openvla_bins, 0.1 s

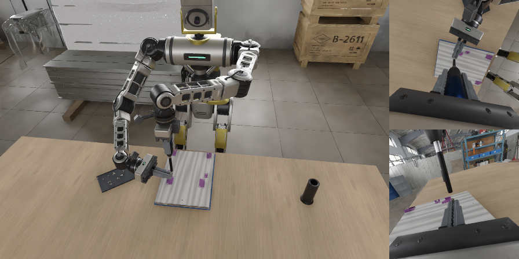R -101 181 981, 95 26 -18, -30 61 -73, 2. L -91 62 879, 3 77 64, 13 -63 76, 31. Base. Camera 1590, -3 -77 -63

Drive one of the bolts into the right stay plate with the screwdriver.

128 128 128 128 128 128 9 128 128 128 128 128 128 1 128 128 128
